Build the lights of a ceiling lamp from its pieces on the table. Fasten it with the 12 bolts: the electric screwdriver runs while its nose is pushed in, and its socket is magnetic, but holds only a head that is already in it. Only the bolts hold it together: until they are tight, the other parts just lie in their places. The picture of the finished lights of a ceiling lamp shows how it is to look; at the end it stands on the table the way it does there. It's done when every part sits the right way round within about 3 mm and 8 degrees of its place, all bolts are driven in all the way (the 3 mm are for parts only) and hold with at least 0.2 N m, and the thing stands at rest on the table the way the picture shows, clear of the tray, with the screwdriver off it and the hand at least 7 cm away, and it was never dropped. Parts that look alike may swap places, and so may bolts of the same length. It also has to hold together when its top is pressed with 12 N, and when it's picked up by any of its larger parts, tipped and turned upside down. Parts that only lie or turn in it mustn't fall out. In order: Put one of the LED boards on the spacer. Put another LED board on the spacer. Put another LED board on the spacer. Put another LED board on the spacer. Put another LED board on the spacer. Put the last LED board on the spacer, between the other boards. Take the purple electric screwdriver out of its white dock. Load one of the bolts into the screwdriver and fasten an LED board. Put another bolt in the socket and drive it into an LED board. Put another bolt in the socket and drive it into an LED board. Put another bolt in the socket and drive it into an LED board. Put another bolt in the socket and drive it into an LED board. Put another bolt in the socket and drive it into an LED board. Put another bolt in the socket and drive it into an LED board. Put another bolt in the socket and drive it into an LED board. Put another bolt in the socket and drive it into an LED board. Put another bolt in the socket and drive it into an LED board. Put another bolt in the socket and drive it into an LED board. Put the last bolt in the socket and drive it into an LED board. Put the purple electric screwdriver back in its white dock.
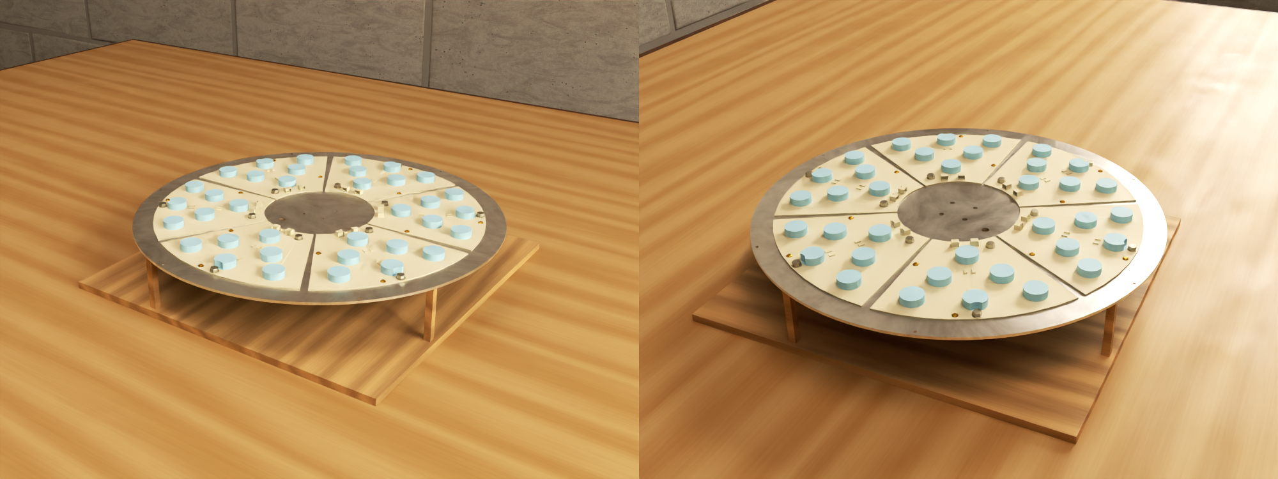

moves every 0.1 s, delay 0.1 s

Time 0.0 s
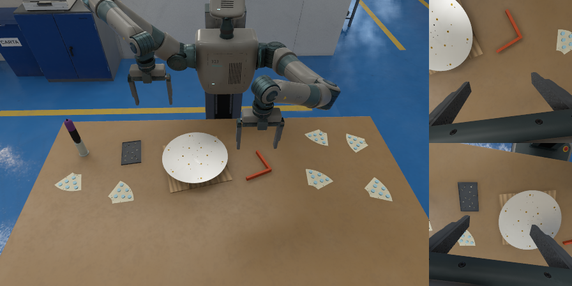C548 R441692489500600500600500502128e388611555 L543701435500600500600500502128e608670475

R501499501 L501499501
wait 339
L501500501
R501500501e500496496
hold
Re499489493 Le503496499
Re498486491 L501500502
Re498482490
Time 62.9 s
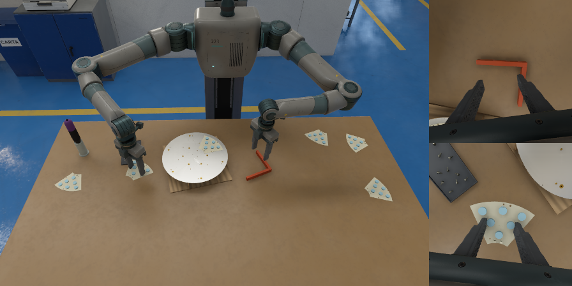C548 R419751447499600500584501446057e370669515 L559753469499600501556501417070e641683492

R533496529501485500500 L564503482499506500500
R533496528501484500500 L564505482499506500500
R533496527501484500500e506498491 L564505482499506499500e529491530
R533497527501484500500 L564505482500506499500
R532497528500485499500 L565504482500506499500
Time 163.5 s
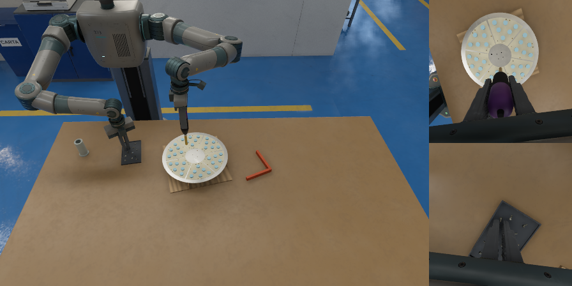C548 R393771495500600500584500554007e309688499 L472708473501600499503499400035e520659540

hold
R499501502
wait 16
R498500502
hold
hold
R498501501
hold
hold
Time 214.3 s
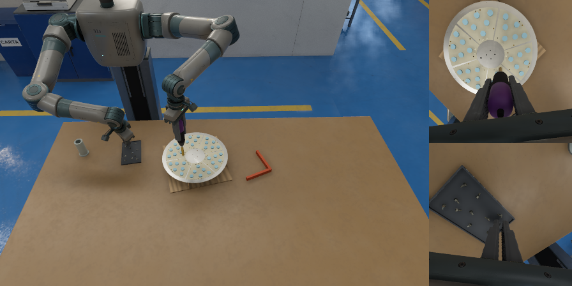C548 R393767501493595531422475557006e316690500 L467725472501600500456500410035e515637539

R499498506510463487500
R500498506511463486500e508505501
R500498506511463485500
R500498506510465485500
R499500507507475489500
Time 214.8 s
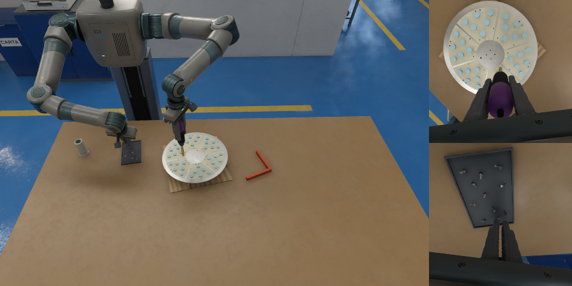C548 R393766503491590542401489501006e319693500 L467725472501600500456500410035e515637539

R498502508504486493500
R498502507502494497500
hold
hold
hold
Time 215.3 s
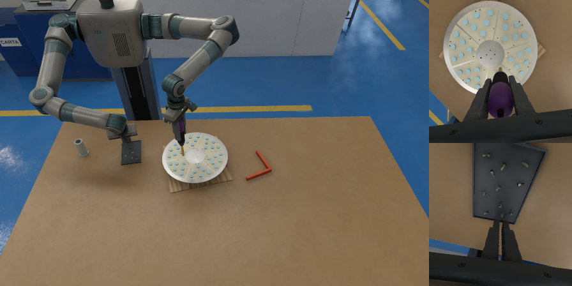C548 R393767505490588546403501478006e320695501 L467725472501600500456500410035e515638539

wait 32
R499502500500497500500 L499498501
R499504500500495500500 L499496501
R499506500500495500500
R499505501
R499503501 L498498502
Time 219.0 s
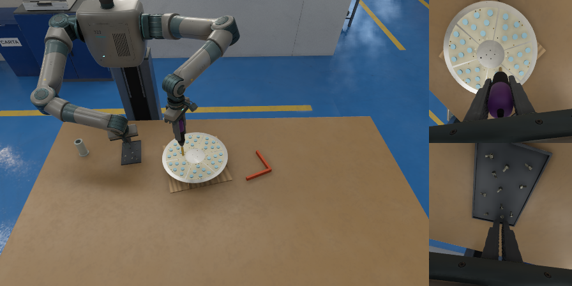C548 R393768505488588545404501473006e321696501 L467725472500600500456500410035e515638539

R499502501
L498499501
R499501501 L499500501
L499500501
R499500501
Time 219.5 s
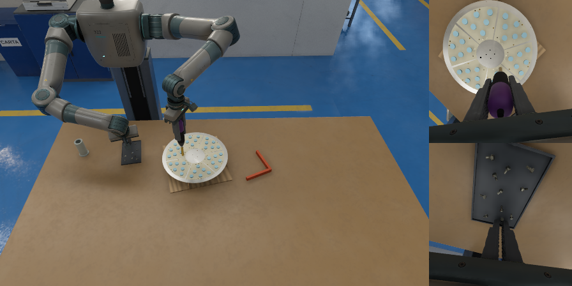C548 R393770505488588545404501473006e322697501 L466725472500600500456500410035e515638540

L499499501
hold
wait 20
L499499501
R499498501 L499502501
R499498501500501500500 L499504501e497500495
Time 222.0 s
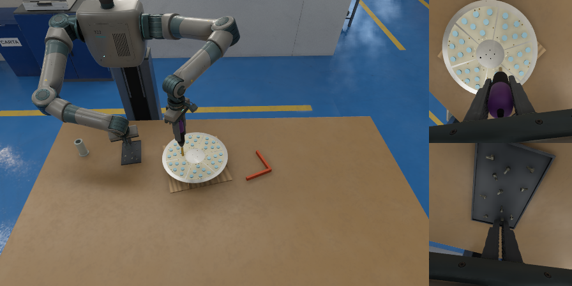C548 R393770505488588545404501473006e322697501 L466726472500600499456499410035e515638539

L499505501
R500500501 L499505501
R499501501 L500506501
hold
R499500501 L500505501
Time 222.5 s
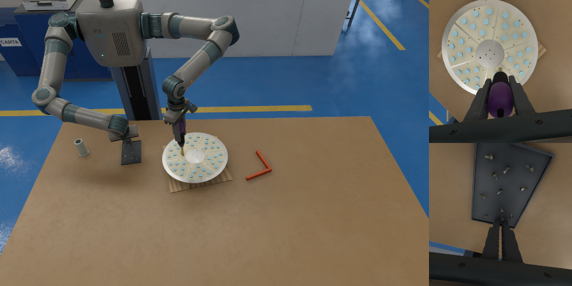C548 R393770505488588545404500473006e322696501 L466727472500600500456500410035e515638539

hold
L500505502
hold
L500506501
hold
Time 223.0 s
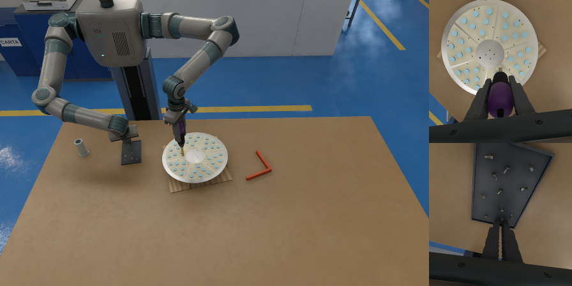C548 R393770505488588545404500473006e322696501 L466727472500600500456500410035e515638539

hold
L499506501
hold
L500506502
L500506502
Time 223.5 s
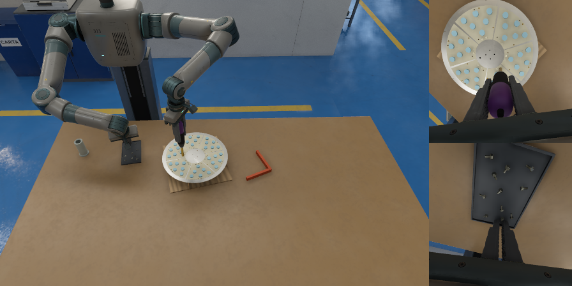C548 R393770505488588545404500473006e322696501 L466727472500600500456500410035e515638538

hold
hold
hold
hold
hold
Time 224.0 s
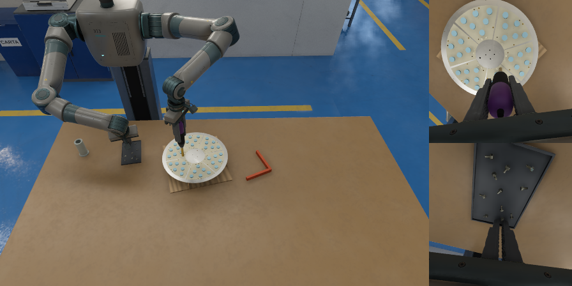C548 R393770505488588545404500473006e322696501 L466727472500600500456500410035e515638539

hold
hold
hold
hold
hold
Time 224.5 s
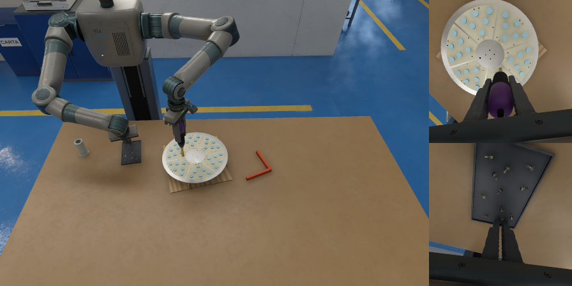C548 R393770505488588545404500473006e322696501 L466728472500600499456500410035e515638539

L499493502
L499474503
L498466504
L497471503
L496484503
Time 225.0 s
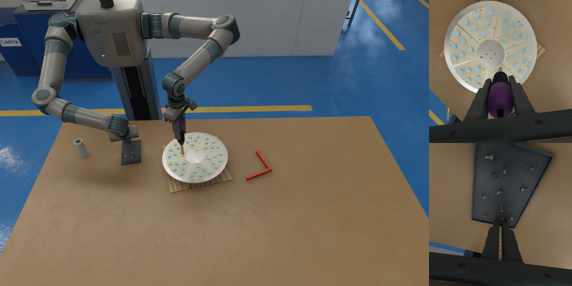C548 R393770505488588546404500473006e322696501 L466722472500600499456499410035e516636540

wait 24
R499499501
R499498501
hold
R499499501
hold
R499500501
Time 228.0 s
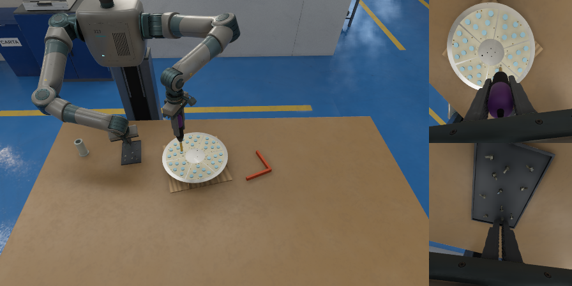C548 R393770505488588545404500473006e321696501 L466719473500600499456500410035e515635541

R499501501
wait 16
R499500501
R499499501
R500498500
hold
R500499501
R499500502
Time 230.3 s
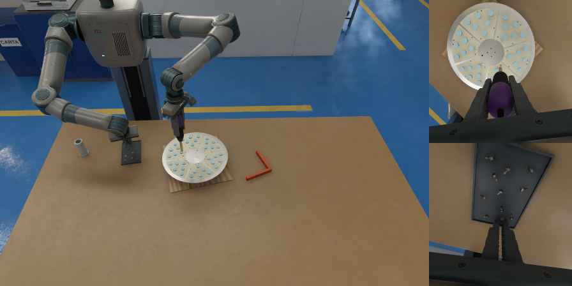C548 R393770505488588546404500473006e322696501 L466719473500600500456500410035e515635541

hold
hold
R499500501
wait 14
R499499502
R499498502499499500500
hold
R499498501
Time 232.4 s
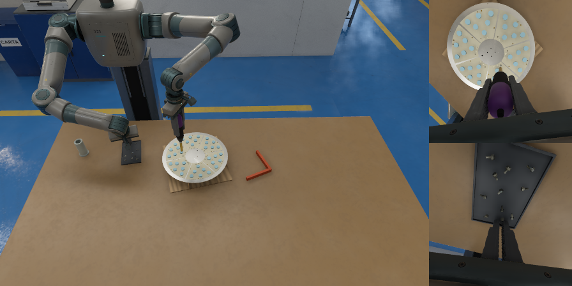C548 R393770505488588545404500473006e322696501 L466719473500600500456500410035e515635541

R499499500
R499500500
R499501501
R499501501
R499501501
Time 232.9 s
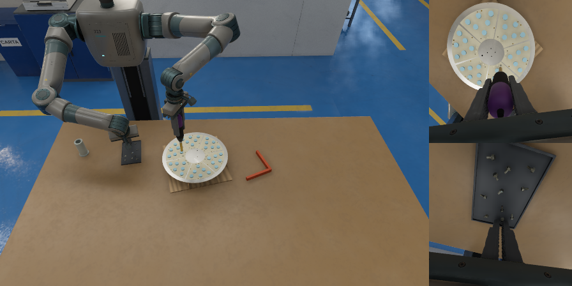C548 R393770505487589545404500473006e322696501 L466718473500600499456500410035e515635541

hold
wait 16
R499497501500501500500
R499492499499503501500
R500490497496512505500
R501491496492523509500e499489496
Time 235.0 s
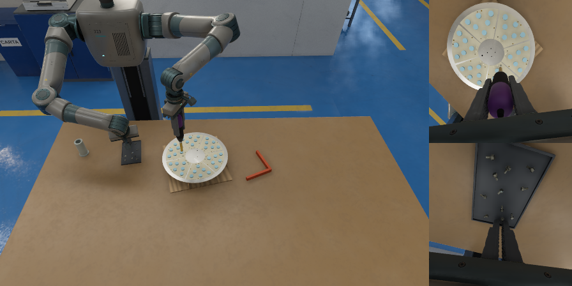C548 R393769505487588545404500474006e322696501 L466719473500600500456500410035e515635541

R502494495490531513500 Le496498497
R502495495489535514500
R502496495489536513500
R502497496489536512500
R501499497490537512500
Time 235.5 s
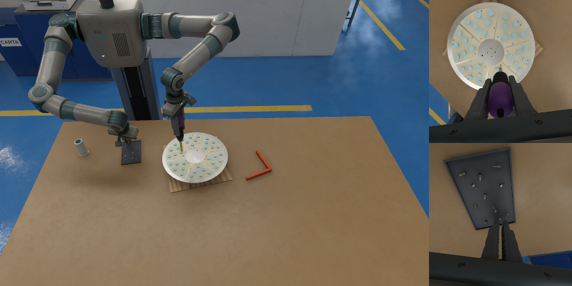C548 R394766502489592537403481518006e320692500 L466719473500600500456500410035e515634541

R501499496490537511500e499493498
R501499496490537510500
R501498496490537510500
R501498497491538509500
R501499498491538509500
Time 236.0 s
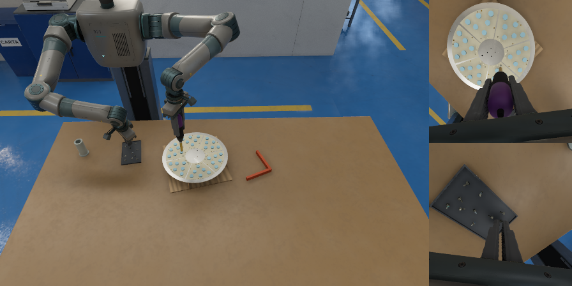C548 R395766500492596528433474570006e318689499 L466719473500600499456500410035e515634541

R501499497491538508500e498495499
R501500497491538507500
R501499496491539506500
R501499497491539505500
R501499497492539504500e497497499
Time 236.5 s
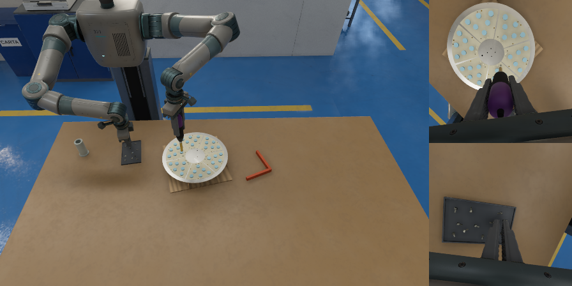C548 R396766499494598519487480597006e317687499 L466719473500600499456500410035e515634541

R501500497492539504500
R500500496493539503500
R501500497493539503500
R501500497493540502500
R501500497493540501500
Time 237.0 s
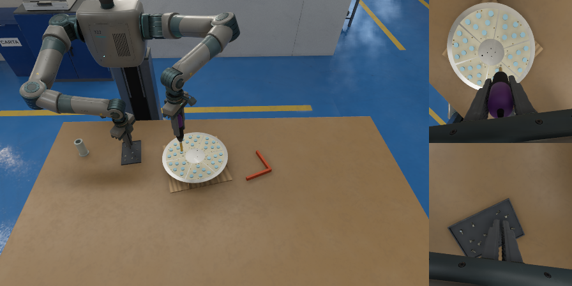C548 R397766497497599510546493589006e315686498 L466719473500600499456500410035e515634541

R501500495493540500500
R502500494493539499500
R503501493495530499500e502503501
R503503492497519499500
R502503494
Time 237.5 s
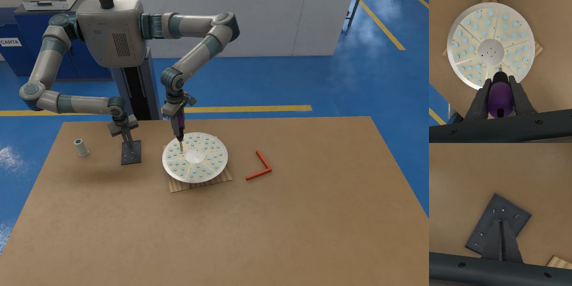C548 R398767494499600501587500549006e314688499 L466719473500600499456500410035e515634541

R501502497 L499498501
R500500500
hold
hold
hold
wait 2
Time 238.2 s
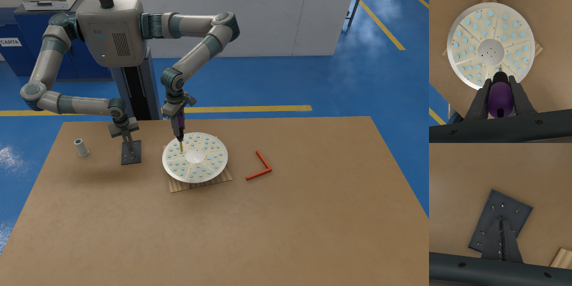C548 R399768492500600500591500543006e314688499 L466719473500600499456500410035e515634541

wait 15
R499500501
R499502501
R499504501500501500500
R499505501
R499504501
R499503501
R499502501
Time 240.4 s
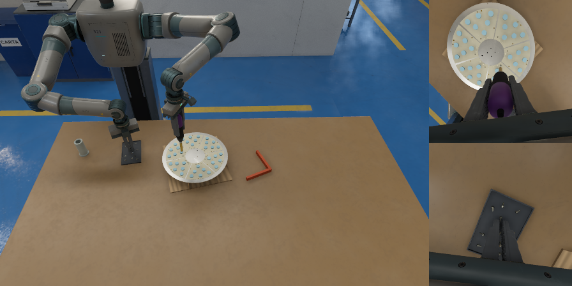C548 R399770492500600500591500542006e315690499 L466719473500600499456500410035e515634541

R499502500
R499502500
R499501501
hold
hold
hold
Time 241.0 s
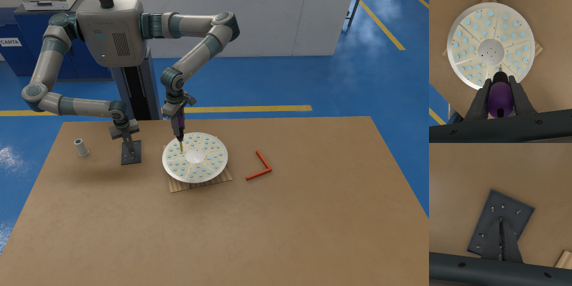C548 R399771492500600500591500542006e315690499 L466719473500600499456500410035e515634541

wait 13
R499499502
R498499502
hold
R498499502500501500500
R499500501
hold
hold
hold
hold
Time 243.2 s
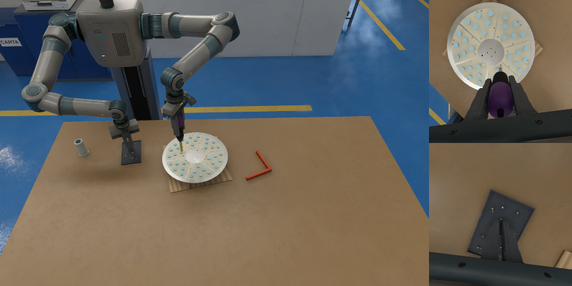C548 R398771492500600500591500541006e315690499 L466719473500600499456500410035e515634541

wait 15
R499498501
hold
hold
R499499501
hold
R499500500
hold
R499500501
R499500501
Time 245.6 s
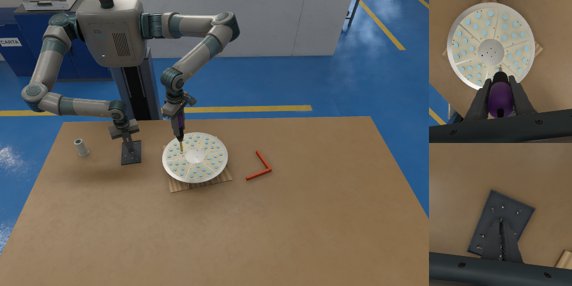C548 R398771492500600500591500541006e314690499 L466719473500600499456500410035e515634541

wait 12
R499500501500500500497
hold
hold
hold
hold
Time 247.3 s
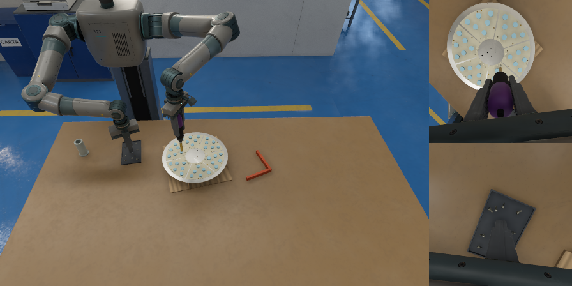C548 R398771492499600500591501541000e314690499 L466719473500600499456500410035e515634541

R499499501
hold
hold
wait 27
R501495501500498499500
R502490501500494498509
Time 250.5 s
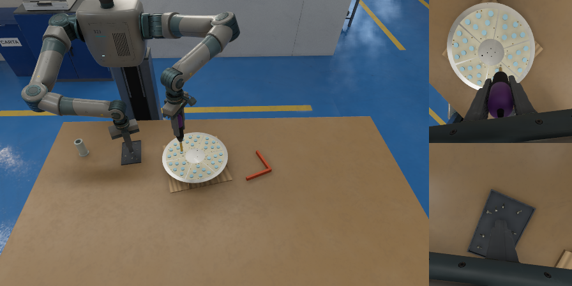C548 R398771492500600500591500541000e314690499 L466719473500600499456500410035e515634541

R505488501500485494500
R507489502500474490500
R508492502499466487500
R508494502497462485500
R508495502496461484500
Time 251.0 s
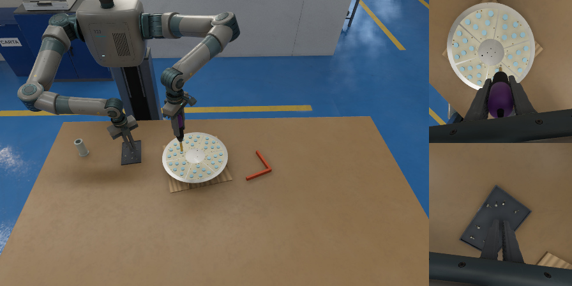C548 R401767492509600501576492564008e310690499 L466719473500600499456500410035e515634541

R508496502494462484500e476506504
R508498502493462483500
R509499502491463483500
R509499502489463483500
R511498502487464483500
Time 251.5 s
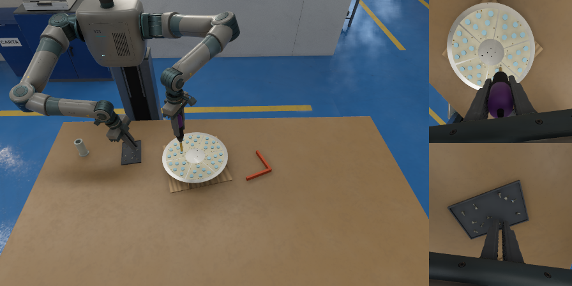C548 R405766493532595504525487596008e299693501 L466719473500600499456500410035e515634541

R511499502489472486500
R511501503493482491500
R508502502496492495500
hold
hold
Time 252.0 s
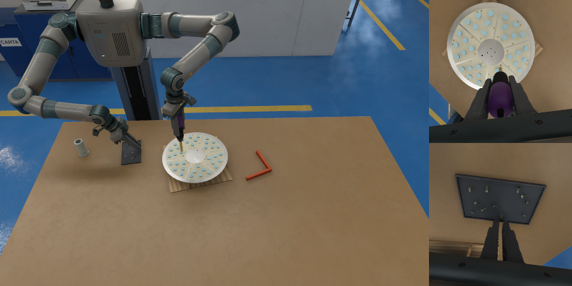C548 R410767493546588506486500599008e295697504 L466719473500600499456500410035e515634541

R499499501500500500500
hold
hold
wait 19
R499500500
R498503500
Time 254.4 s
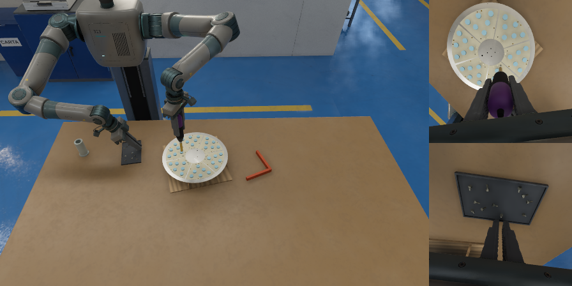C548 R410767493547588506485501599008e296697504 L466719473500600499456500410035e515634541

R498504500
R498504500e501500500
R499503500
hold
R500501501
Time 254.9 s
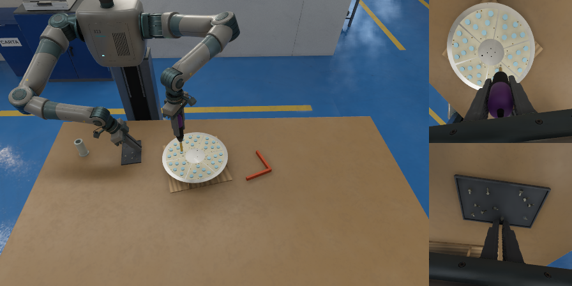C548 R410769493547588506485501599008e295698504 L466719473500600499456500410035e515634541

hold
R499501501
hold
hold
hold
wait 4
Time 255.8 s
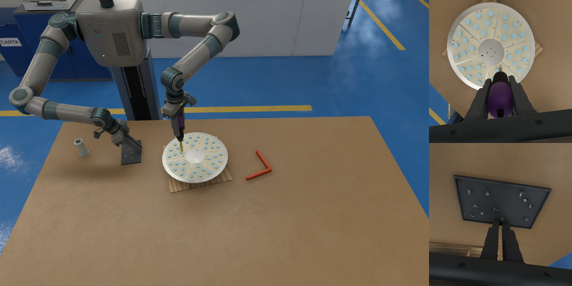C548 R410770493547588506485501599008e296698504 L466719473500600499456500410035e515634541

hold
hold
hold
hold
hold
hold
hold
hold
hold
R499499502
R499498502
hold
hold
R499499501
R499500501
hold
R499500501
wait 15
R499499501
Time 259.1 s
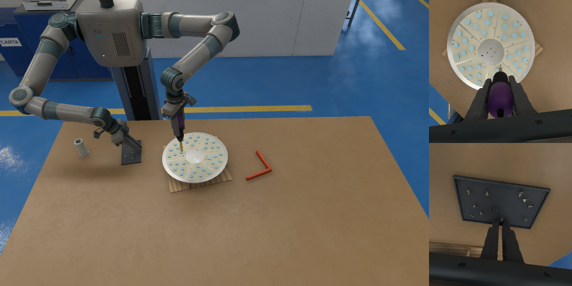C548 R410770493547588506485501599008e296698504 L466719473500600499456500410035e515634541

R499498501
hold
hold
R500499501
hold
R499500501
R499501501
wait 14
R499501501500500500497
hold
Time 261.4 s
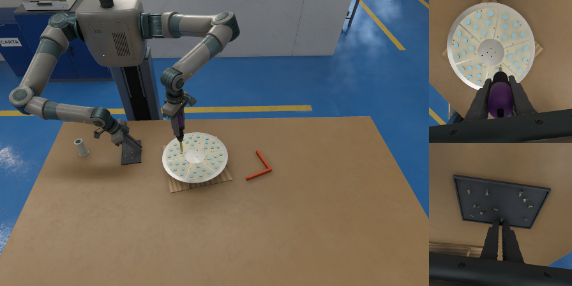C548 R410770493547588506485501599008e296698504 L466719473500600499456500410035e515634541

R499501501500500500497
hold
hold
R499501501500500500505
hold
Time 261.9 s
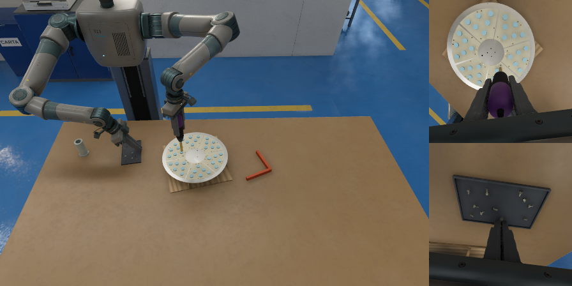C548 R410770493547588507485500599002e296698504 L466719473500600499456500410035e515634541

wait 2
R499499501
R499497501
R499494501
R499491501
R499490501
R499490501
